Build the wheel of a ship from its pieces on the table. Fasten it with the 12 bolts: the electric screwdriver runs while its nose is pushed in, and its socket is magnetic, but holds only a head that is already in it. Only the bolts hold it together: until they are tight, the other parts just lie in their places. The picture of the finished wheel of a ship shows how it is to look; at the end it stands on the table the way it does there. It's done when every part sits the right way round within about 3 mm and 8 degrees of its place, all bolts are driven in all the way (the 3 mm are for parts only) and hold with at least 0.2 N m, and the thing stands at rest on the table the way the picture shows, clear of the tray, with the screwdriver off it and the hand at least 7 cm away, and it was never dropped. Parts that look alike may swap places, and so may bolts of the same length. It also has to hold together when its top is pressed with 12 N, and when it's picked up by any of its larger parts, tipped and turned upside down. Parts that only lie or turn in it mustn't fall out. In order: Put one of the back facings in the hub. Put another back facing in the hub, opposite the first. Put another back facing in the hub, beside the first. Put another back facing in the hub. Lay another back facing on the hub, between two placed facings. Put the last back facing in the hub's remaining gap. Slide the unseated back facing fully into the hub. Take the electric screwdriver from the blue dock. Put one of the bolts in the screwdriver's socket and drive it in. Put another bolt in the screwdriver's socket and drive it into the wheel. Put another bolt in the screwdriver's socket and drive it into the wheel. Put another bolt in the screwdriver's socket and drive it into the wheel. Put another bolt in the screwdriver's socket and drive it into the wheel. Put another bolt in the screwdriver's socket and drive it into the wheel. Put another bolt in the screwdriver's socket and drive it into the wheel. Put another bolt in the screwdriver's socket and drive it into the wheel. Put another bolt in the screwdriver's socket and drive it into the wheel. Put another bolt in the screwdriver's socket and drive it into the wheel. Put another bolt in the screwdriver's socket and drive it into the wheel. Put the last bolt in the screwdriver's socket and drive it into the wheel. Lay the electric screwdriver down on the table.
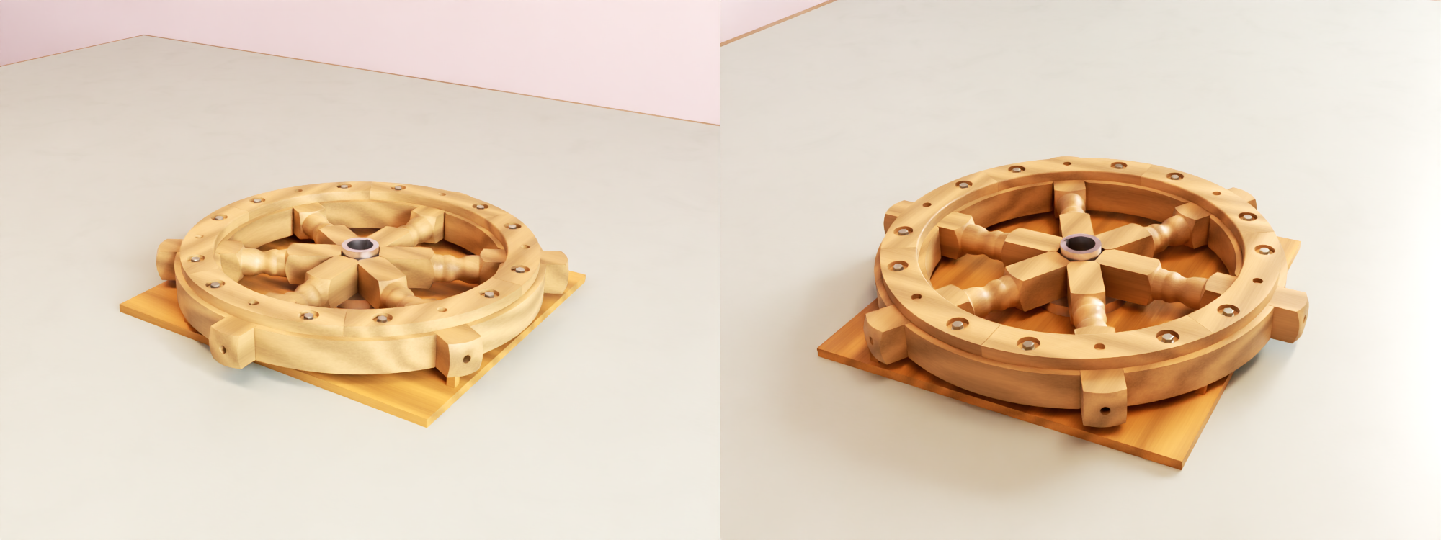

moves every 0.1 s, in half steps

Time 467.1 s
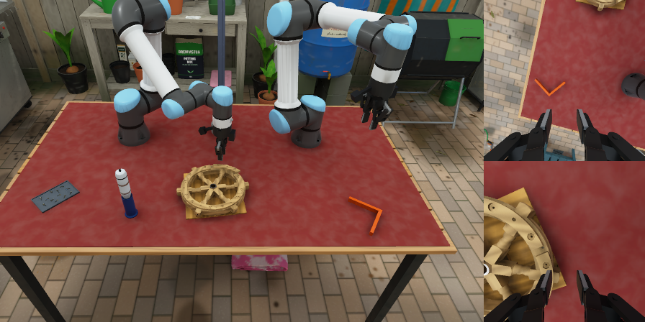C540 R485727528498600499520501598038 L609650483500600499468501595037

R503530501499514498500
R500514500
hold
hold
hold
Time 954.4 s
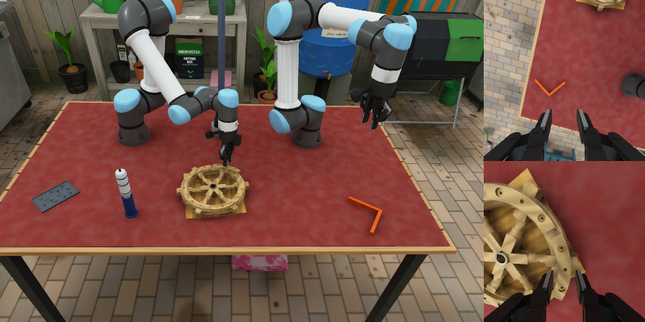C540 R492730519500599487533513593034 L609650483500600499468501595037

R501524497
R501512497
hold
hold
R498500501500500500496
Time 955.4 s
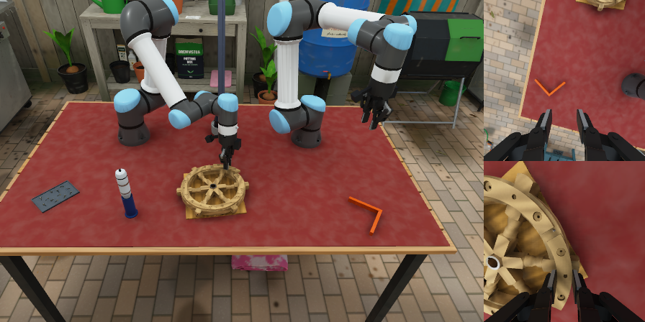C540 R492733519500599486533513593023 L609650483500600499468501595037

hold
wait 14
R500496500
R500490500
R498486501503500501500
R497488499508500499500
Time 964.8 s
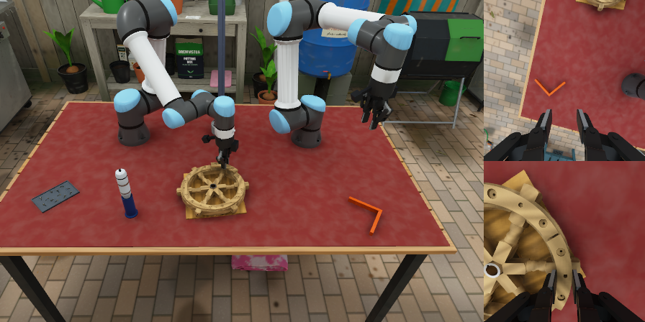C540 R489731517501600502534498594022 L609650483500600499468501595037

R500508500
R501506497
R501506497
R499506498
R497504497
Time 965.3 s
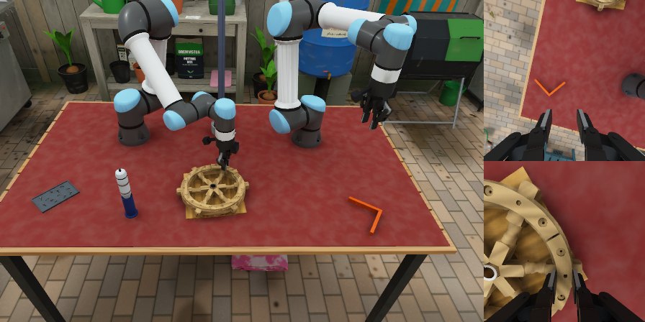C540 R489733517500600502534498594022 L609650483500600499468501595037

R497504497
R497504499
R500506500
R500506500
R500506500
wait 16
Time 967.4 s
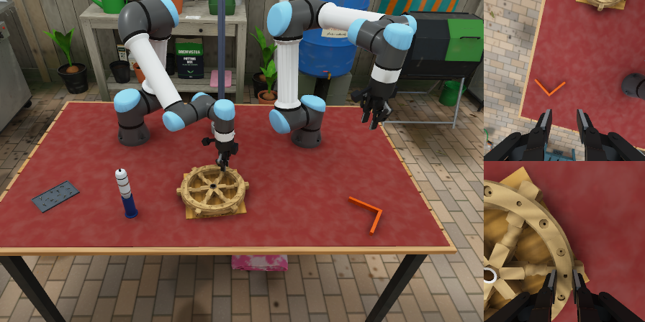C540 R489734517500600502534498594022 L609650483500600499468501595037

hold
hold
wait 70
R501506502498500501515
R501506502498500501511
hold
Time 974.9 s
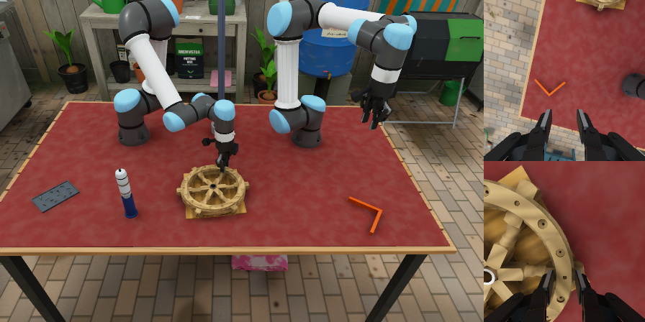C540 R489735517500600501534499594034 L609650483500600499468501595037

hold
R499494498
R499480498
R497462497
R488442491
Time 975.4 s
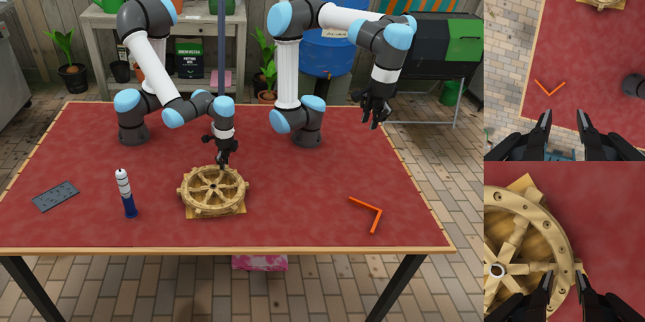C540 R488729516500600501534499594034 L609650483500600499468501595037

R477428483500502500529
R460422472
R444422463501502502500
R434430458501504502500
R427436456501504502500
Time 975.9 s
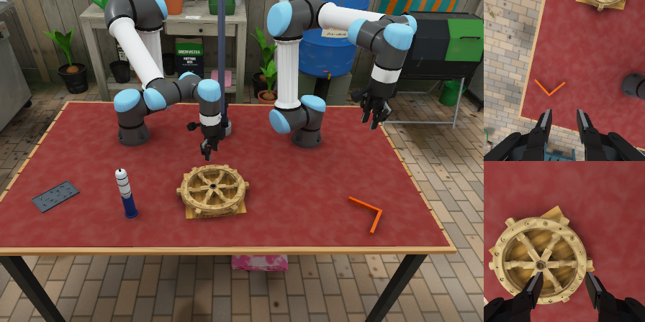C540 R474709507501600501536499593063 L609650483500600499468501595037

R424444453501504502500
R422450449501504502500
R419454446501504502500
R417456445499504503500
R416458443499504503500
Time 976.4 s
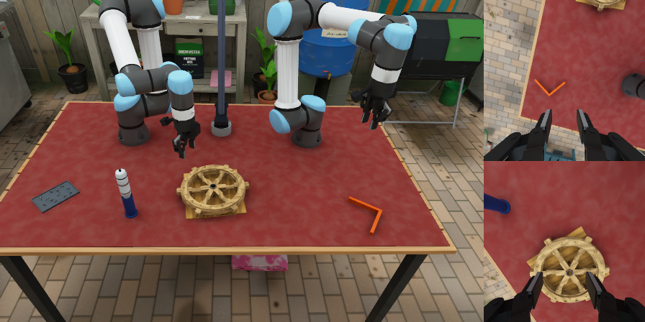C540 R453695493501600501540499592063 L609650483500600499468501595037

R417460445
R415462445499504503500
R417464445499504503500
R419462444501504502500
R421460445501504502500
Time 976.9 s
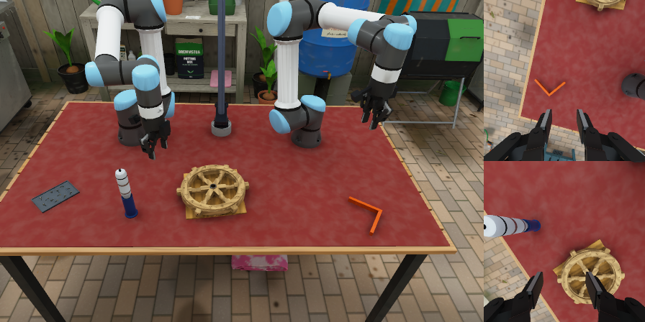C540 R431684478501600501543499590063 L609650483500600499468501595037

R419464446499504504500
R417468447499504503500
R417474445501504502500
R422482449501504502500
R436496457
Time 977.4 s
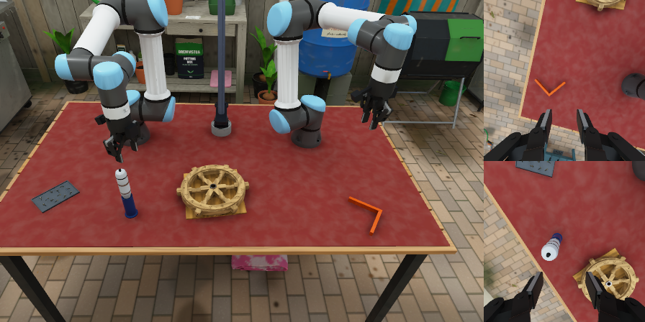C540 R409677464500600501546500589063 L609650483500600499468501595037

R450510467499502503500
R470522481
R487526492
R497514497498502501500
hold
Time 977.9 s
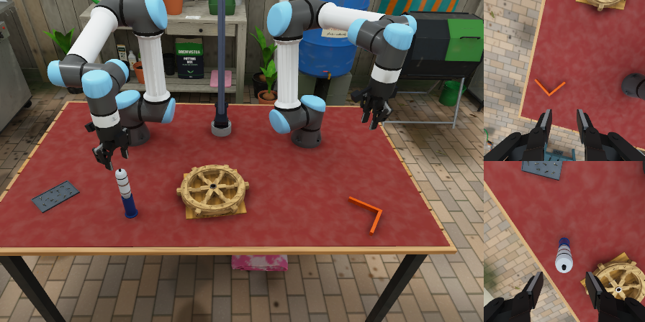C540 R403682460499600500547500588063 L609650483500600499468501595037

R500500500
hold
hold
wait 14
R500506500
R500518500
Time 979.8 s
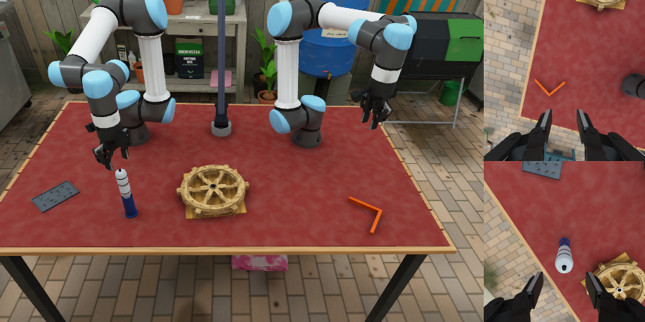C540 R403683460499600500547501588063 L609650483500600499468501595037

R502534499
R504548499499500498500
R503552501
R500546500499500498500
R499534498
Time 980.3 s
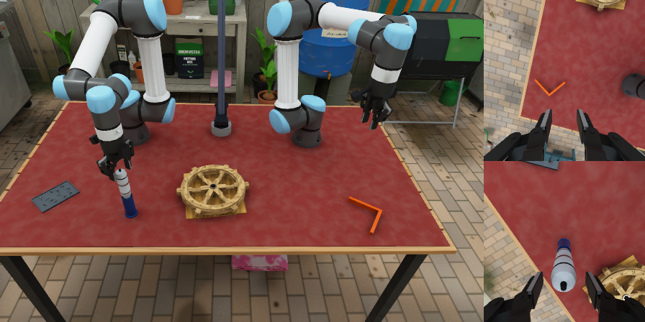C540 R404695460500600500547500588063 L609650483500600499468501595037

R500524500
R500514500
hold
R500502500
R500500500500500500482
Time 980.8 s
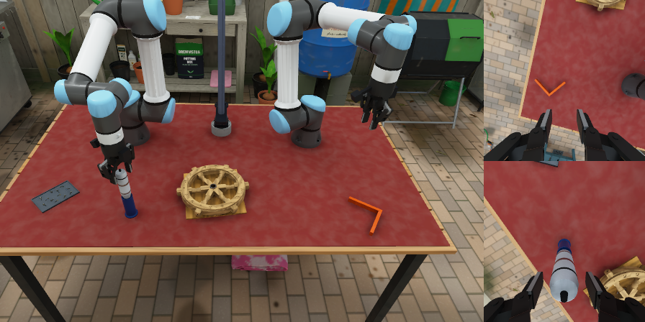C540 R404697460501600500547500588063 L609650483500600499468501595037

hold
hold
hold
R500500500500500500460
R500500500500500500460
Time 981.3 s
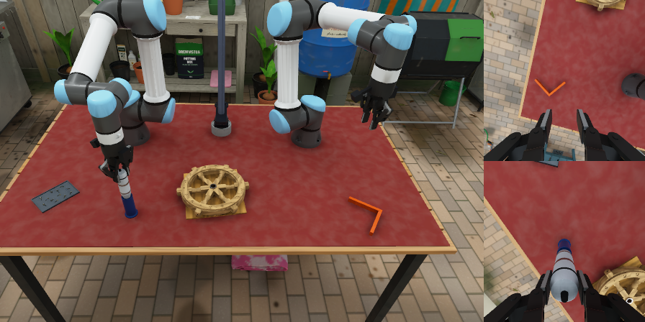C540 R404697460500600500547500588037 L609650483500600499468501595037

R500500500500500500490
R500500500500500500490
R500500500500500500490
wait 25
R500496500 L493500498501502502525
R500486500 L478500499499510503500
R500470500 L461502497499522504500
R502450499 L442500493498534507500
